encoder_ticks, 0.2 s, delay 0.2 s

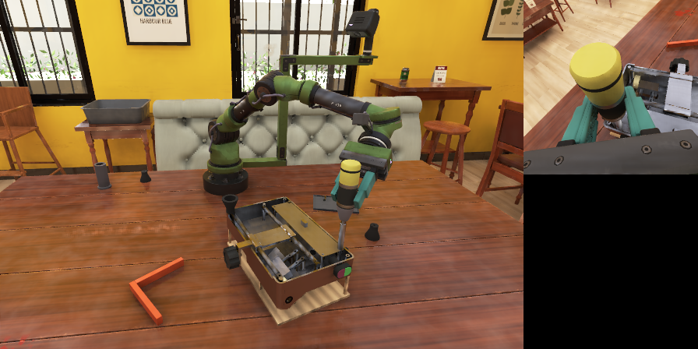R joints -28 50 27 56 -110 106 -110, 549 238 235, 59 -58 -56, -71 -71 -1, 37. Camera 1075 -6 535, -90 12 -42, 13 99 1
1724,2618,2353,2685,793,3256,798,37

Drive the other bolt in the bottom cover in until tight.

1726,2620,2354,2692,795,3253,805,27
